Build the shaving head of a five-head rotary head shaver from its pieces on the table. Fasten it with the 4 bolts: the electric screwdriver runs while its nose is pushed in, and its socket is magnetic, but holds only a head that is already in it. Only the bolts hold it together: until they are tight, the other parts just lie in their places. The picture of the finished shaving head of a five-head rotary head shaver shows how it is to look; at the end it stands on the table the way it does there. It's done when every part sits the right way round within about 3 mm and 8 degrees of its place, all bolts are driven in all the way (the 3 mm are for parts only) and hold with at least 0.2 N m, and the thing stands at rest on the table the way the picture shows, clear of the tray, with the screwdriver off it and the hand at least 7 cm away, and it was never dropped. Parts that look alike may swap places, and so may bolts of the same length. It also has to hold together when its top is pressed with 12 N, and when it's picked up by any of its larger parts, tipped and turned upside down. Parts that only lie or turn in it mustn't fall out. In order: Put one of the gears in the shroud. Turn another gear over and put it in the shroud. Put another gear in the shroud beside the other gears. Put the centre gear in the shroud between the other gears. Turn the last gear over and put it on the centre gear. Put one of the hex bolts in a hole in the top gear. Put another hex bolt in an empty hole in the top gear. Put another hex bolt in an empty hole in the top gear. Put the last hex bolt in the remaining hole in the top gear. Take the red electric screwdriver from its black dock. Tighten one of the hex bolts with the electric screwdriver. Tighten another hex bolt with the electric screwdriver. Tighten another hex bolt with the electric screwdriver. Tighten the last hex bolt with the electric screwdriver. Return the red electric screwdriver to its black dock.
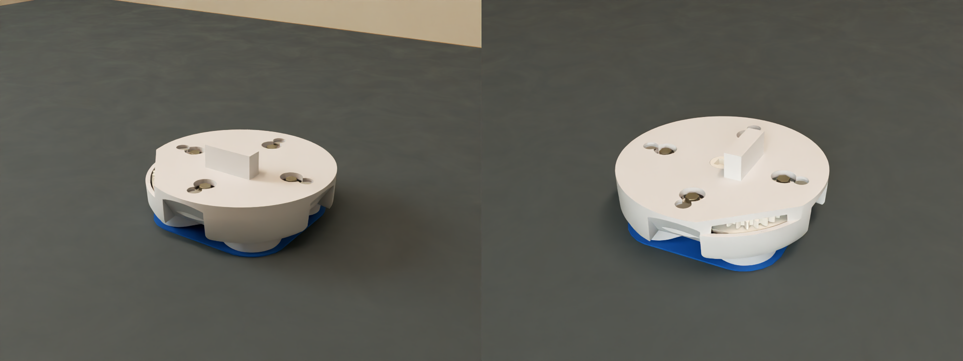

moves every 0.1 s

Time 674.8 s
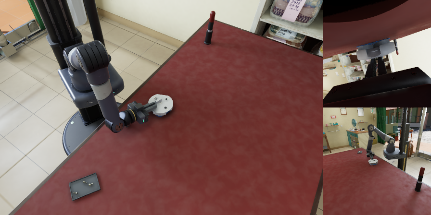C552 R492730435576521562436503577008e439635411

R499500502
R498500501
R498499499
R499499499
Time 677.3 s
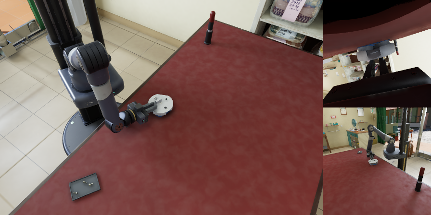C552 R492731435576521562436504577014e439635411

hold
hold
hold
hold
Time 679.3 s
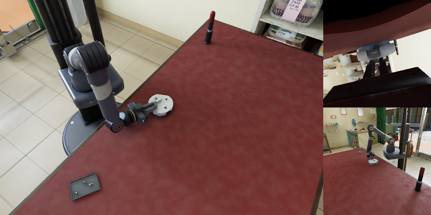C552 R492731435576521562436504577014e439635411

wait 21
R499498501
R499497501
R499494500
R498487499
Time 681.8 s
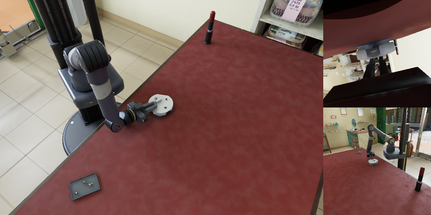C552 R492729435576521562436504577014e439634411

R496482496498498499503
R492480490495495499500
R487482483492491498497
R481488476489487497500
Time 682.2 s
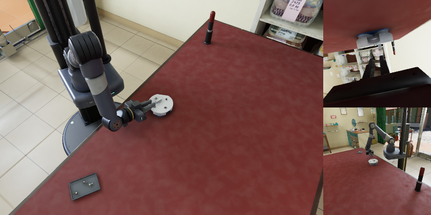C552 R488722430571525566431510571016e433627414

R476495470486484496500
R473499465484482496500
R472502464483481496500
R471503464483481495500
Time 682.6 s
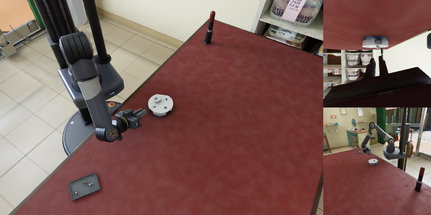C552 R477721416555538575416528547013e427626411

R472503465483481495500
R472503464482481496500
R473504464482481496500
R472504463483480495500
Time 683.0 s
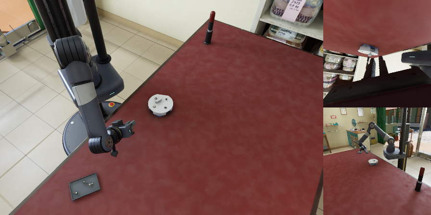C552 R465722400536555576410542512013e423628409

R472504463483481495500
R472504462482481496500
R473503463482481496500
R473503463483480496500
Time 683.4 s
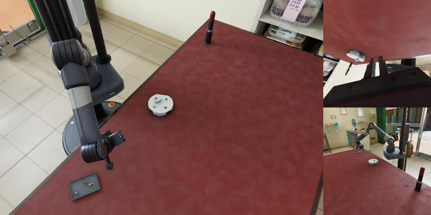C552 R453724383520572567415546475013e421629407

R473503464483480496500
R472503463482481495500
R472503463482481495500
R472503463482481496500
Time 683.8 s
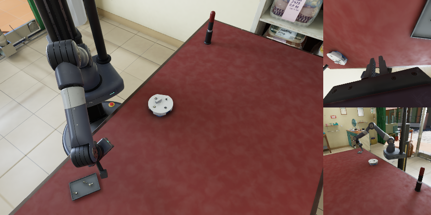C552 R440725366508586550430541441013e417629406

R473503463482481496500
R472503463482480496500
R473504465483481496500
R475506466484483496500
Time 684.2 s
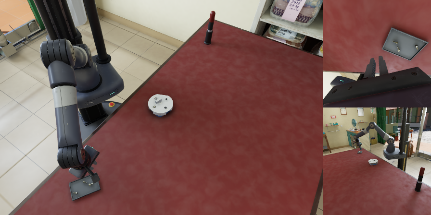C552 R428727350502596528453525415013e412628406

R478509470486485496500
R484511477489488497500
R490512486492492498500
R495511493495496499500
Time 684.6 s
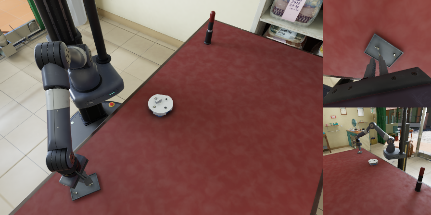C552 R421732339503599512471512405013e409629404

R498508498
R499504500
hold
hold
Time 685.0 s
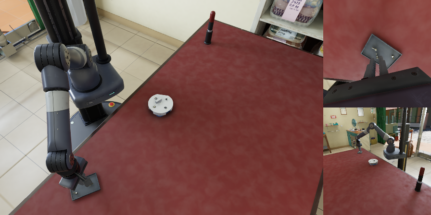C552 R420734339503599510471511405013e408630403

hold
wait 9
R498501502
R497504503
R495507504500499500500
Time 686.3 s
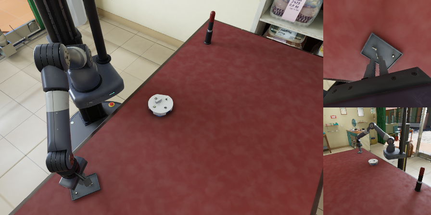C552 R419735339503599510472511405013e408630403

R494510504
R495511503
R497509502
R498505502
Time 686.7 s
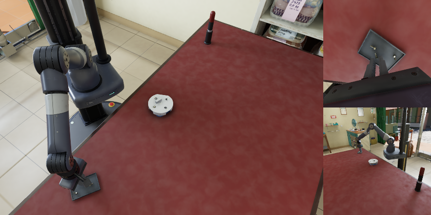C552 R418740340503599510472511405013e407631402

R499503501
hold
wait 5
R500500501
R500501501
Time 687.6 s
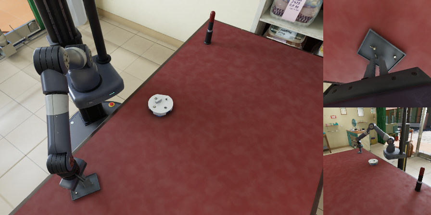C552 R418741340503599510472511405013e407632402

R500502501
R500502500
R500502501
R500499501
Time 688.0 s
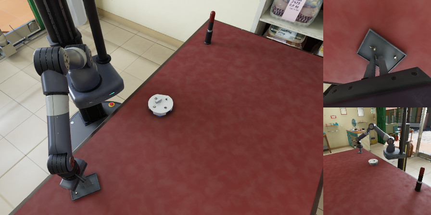C552 R418741340503599510472511405013e408632401

hold
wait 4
R499499500500500500487
hold
hold
